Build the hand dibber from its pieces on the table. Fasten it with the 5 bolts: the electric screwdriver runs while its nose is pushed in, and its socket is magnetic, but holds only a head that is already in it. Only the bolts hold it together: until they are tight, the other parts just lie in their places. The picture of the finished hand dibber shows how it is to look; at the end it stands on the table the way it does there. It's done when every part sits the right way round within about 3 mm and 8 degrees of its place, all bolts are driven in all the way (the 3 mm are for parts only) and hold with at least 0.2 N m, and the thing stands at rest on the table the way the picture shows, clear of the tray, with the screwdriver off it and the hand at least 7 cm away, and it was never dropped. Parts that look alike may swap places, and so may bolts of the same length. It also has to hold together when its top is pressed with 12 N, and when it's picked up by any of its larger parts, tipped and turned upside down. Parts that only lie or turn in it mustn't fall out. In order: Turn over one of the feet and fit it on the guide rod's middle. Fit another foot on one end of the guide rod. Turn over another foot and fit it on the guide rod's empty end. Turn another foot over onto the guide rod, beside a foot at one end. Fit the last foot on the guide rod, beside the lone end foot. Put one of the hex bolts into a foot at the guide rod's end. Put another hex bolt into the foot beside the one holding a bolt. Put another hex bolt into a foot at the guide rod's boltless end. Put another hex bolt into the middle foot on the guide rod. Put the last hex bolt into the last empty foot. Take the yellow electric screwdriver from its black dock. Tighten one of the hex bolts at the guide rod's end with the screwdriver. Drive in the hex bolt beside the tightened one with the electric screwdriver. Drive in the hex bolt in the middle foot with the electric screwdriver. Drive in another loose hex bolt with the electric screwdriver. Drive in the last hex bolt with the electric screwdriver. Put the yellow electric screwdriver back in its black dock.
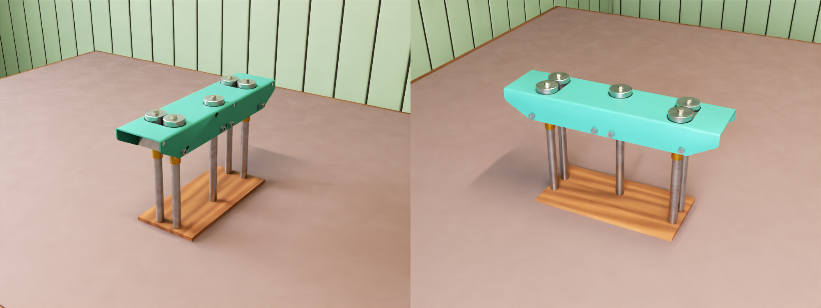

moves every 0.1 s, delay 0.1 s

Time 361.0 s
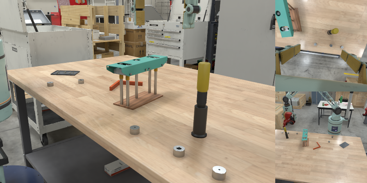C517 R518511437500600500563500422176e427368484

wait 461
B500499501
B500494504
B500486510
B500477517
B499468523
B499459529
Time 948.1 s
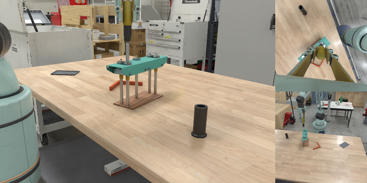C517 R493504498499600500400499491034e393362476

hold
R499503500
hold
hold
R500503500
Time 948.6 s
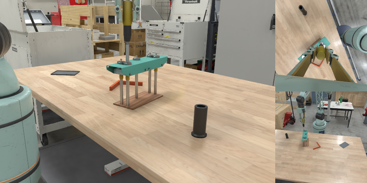C517 R493504498500600500400500491034e393362476

hold
hold
R500503500
hold
R500503500
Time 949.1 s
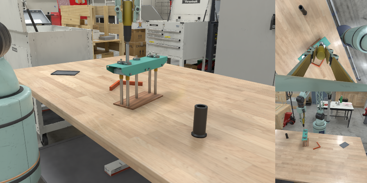C517 R493505498499600500400499491034e393362476

hold
hold
R500503500
hold
hold
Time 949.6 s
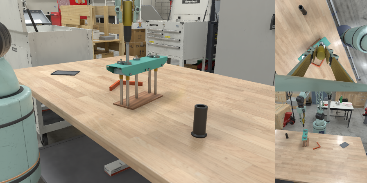C517 R493505498499600500400499491034e393362476

R500503500
hold
hold
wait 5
R500497500
R499489500
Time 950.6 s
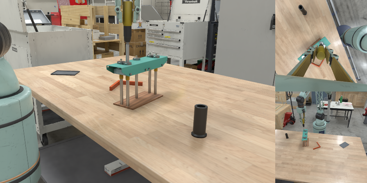C517 R493505498499600500400499491034e393362476

R495486503
R490485507
R489490509
R490495508
R492498506
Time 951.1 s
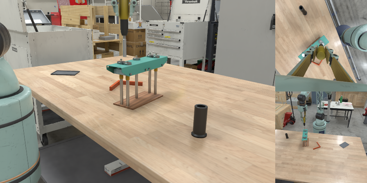C517 R490499501501600499400501492034e387362475

R494498505
R496499503
R497500502
R498501501
R499501501
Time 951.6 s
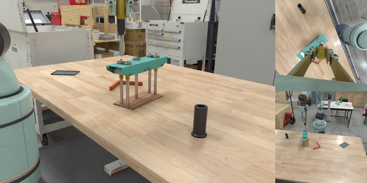C517 R487499503500600500400500491034e385362475

hold
hold
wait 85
R500500500
R499502501
R499503502
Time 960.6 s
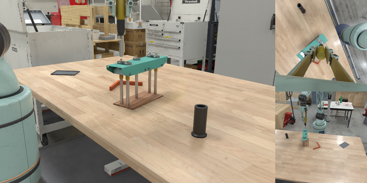C517 R487500503500600500400500491034e385362475

R499503501
R500502500
R500502500
R500503500
R500503500
